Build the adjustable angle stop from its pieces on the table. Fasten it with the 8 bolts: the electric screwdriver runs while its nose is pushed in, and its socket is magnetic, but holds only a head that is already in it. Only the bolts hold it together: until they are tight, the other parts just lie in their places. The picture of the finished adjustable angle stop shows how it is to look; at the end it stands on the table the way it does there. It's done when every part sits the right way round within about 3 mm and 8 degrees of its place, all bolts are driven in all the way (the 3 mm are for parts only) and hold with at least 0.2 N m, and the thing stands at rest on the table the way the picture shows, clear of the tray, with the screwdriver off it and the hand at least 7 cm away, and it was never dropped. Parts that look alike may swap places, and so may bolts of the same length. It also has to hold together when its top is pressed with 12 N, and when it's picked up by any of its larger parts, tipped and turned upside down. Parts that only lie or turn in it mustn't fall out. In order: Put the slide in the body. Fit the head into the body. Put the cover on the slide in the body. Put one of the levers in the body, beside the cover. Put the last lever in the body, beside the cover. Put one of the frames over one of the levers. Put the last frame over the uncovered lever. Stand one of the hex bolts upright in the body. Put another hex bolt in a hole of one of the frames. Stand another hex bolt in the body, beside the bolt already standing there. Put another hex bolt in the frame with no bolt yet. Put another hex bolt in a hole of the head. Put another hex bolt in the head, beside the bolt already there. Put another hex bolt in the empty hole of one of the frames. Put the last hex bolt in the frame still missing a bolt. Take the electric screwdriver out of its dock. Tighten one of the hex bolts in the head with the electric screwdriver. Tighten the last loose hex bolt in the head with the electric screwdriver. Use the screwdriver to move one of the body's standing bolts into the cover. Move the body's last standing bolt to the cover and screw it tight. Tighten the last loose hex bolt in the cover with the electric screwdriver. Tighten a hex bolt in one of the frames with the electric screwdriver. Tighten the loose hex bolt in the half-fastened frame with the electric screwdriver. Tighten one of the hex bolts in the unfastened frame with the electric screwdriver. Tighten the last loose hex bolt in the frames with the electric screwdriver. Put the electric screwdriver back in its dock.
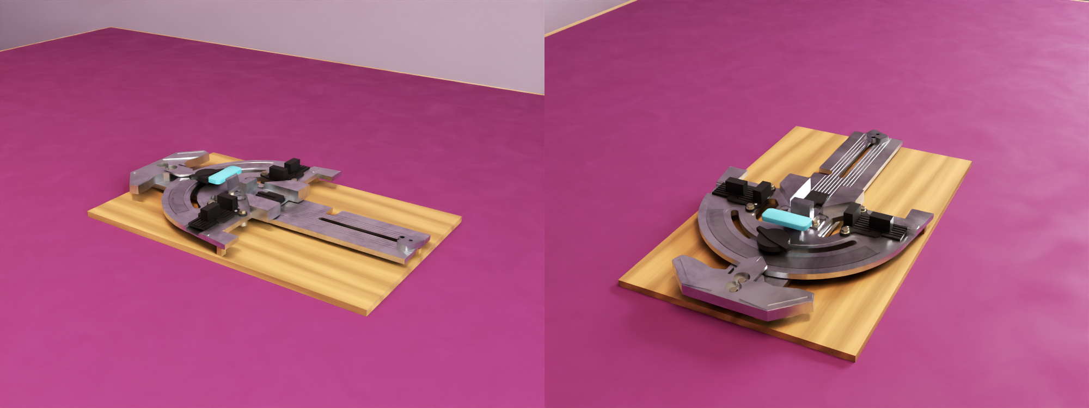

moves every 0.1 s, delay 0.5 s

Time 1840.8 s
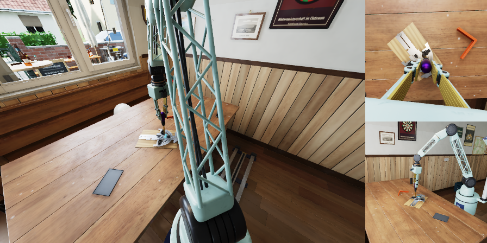C537 R466625436500600501573499568034e496461353 E444537

hold
hold
hold
hold
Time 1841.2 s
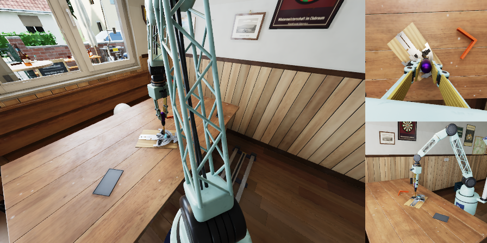C537 R466625436500600501573499568034e496461353 E444537

hold
hold
hold
hold
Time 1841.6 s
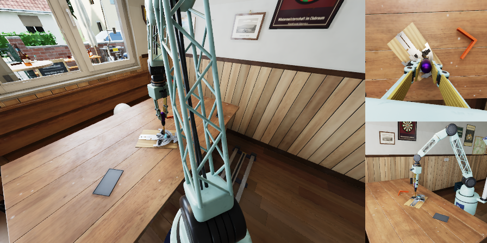C537 R466625436500600501573499568034e496461353 E444537

R500504499
R501500499
R501495499
R501489499500502501500
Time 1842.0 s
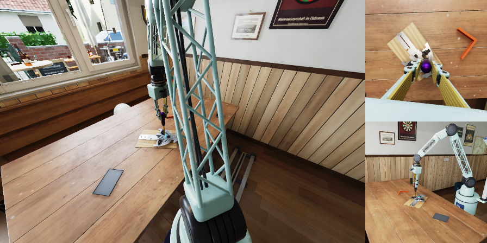C537 R466625436500600501573499568034e496461353 E444537

R500484500500505502500
R500482503499513504500
R501488507497522507500
R503494509496526509500
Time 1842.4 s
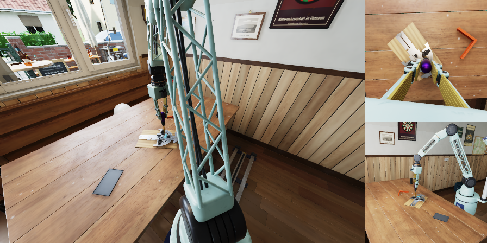C537 R466624435499600502573499568034e497460352 E444537

R503498510496527509500
R503502508495526508500
R503506506495523507500
R502507504496517505500
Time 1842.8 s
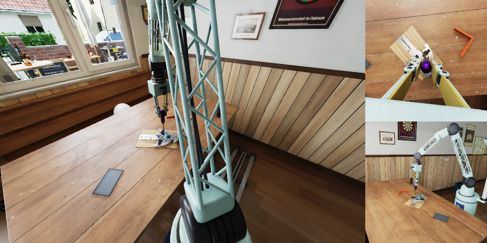C537 R466618436496600501582503557034e500459349 E444537

R501505503497511503500
R500503501498505501500
hold
R500499500
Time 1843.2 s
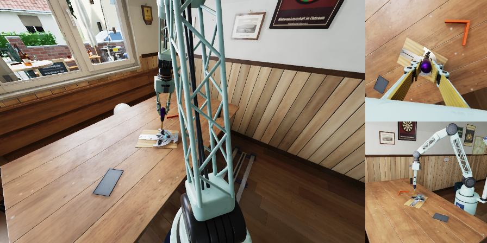C537 R467618440483599498597517520034e505460354 E444537

hold
hold
R500499500500500501500
hold
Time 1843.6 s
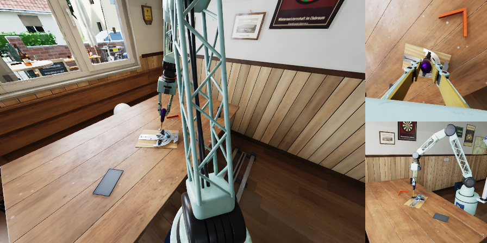C537 R468621441479598496598521505034e506461356 E444537

hold
hold
hold
hold
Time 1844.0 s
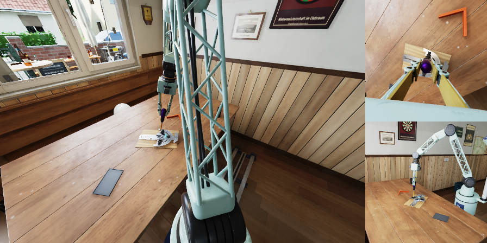C537 R468620441479598497598522505034e506461356 E444537

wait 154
R500500497
R500502494
R500503493
R500504494
R500503496
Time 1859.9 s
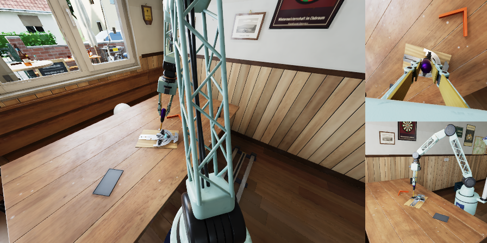C537 R468620441478598497597522505034e506461356 E444537

hold
hold
hold
hold
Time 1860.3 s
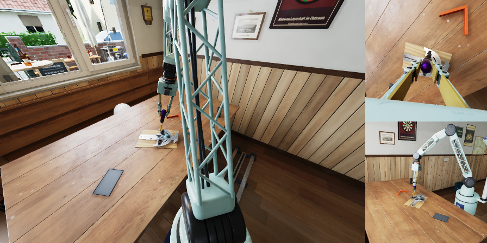C537 R468622438478598497597522505034e506461355 E444537

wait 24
R501499500
hold
hold
hold
hold
hold
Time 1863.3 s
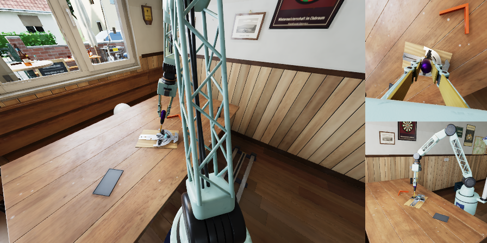C537 R468622438478598497597522505034e506461355 E444537

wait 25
R500500500
R500502500
R499504500
R499505500
R499504499
R499503499
R499503499
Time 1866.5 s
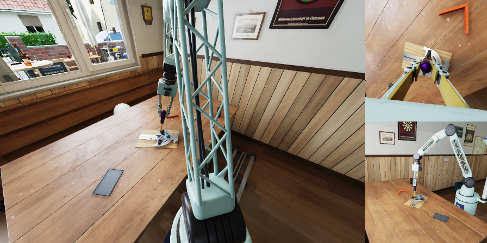C537 R468623438478597497597522505034e506461356 E444537

R499503500
hold
hold
hold
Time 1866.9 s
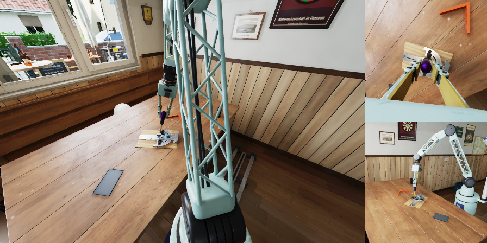C537 R467624438478597497597523505034e506461357 E444537

hold
hold
R500501500
R500500500
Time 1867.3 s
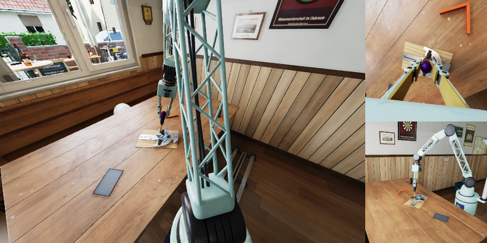C537 R467625438478597497597522505034e506462357 E444537

R498500500501500498500
R495499499501500496500
R490499499501500494500
R488499498502500492500
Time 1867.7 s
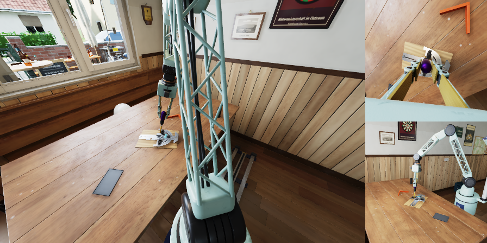C537 R467624438478597496597522505034e505462357 E444537

R486499497502500492500
R486499497502500492500
R487500498502500493500
R489500498501500494500
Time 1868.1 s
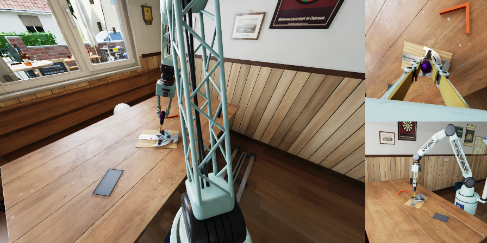C537 R465624438483598497598517505034e503461356 E444537

R492501499501500496500
R496501500501500498500
R498502500
R500503500
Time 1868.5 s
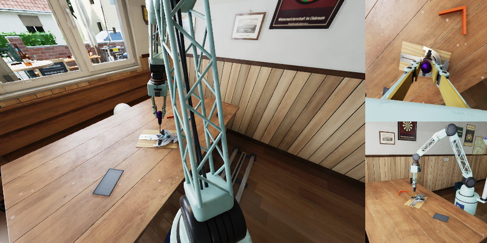C537 R459623436498600500600502505034e495462353 E444537

R500504500
hold
R500503500
hold
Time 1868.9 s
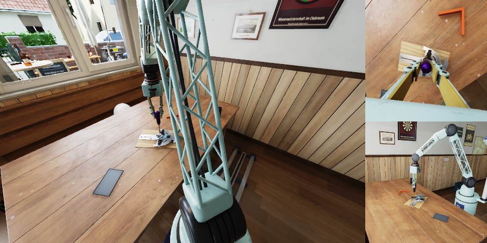C537 R457623436501600500600499505034e492462353 E444537

hold
hold
hold
hold
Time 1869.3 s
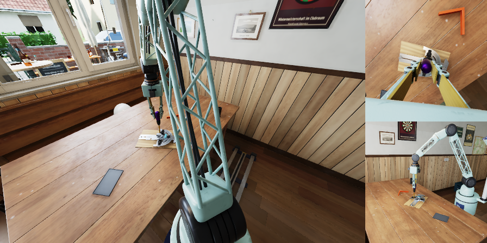C537 R457623436501600500600499505034e491462353 E444537

hold
hold
hold
hold
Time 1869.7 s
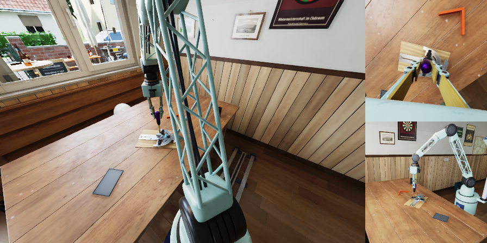C537 R457624436501600500600499505034e492462353 E444537

hold
hold
R500503501
R500504501
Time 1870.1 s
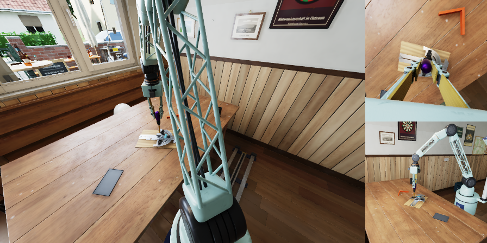C537 R457624436501600501600499505034e492462353 E444537

hold
R500503500
hold
R500503500
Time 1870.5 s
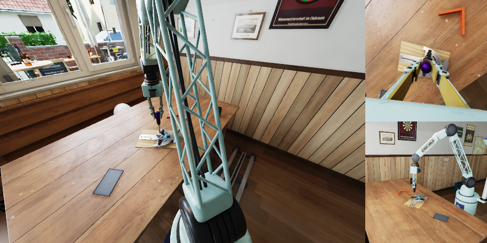C537 R457624436501600500600499505034e491462354 E444537

hold
R500504500
hold
hold
